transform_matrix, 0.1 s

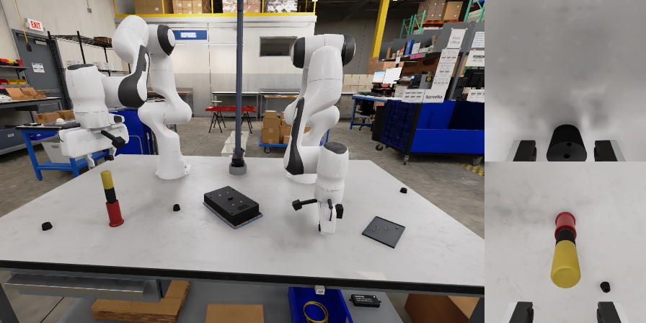R 513 -403 244, 1 1 -100, 94 -34 0, 48. L 508 334 23, 0 0 -100, -98 18 0, 44. Camera 1169 94 487, -94 -6 -34, -6 100 1
right matrix: 0.338 0.941 0.007 0.513 0.941 -0.338 0.015 -0.403 0.016 0.002 -1.000 0.244; gripper: 0.048
left matrix: -0.178 -0.984 -0.003 0.508 -0.984 0.178 -0.005 0.334 0.005 0.002 -1.000 0.023; gripper: 0.044

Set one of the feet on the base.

right matrix: 0.337 0.941 0.007 0.513 0.941 -0.338 0.015 -0.403 0.016 0.002 -1.000 0.244
left gripper: 0.004
